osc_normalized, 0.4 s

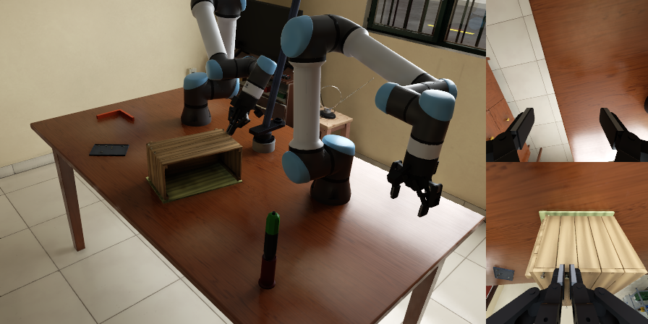R 230 42 937, 50 -11 -86, 20 98 -1, 6. L 275 794 1021, -1 -1 -100, -21 -98 1, 84. Camera 1223 1163 1638, -60 -63 -49, -74 67 4

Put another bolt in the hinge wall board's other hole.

[0.000, 0.000, 0.000, 0.000, 0.000, 0.000, 0.51, 0.000, 0.000, 0.000, 0.000, 0.000, 0.000, -0.96]
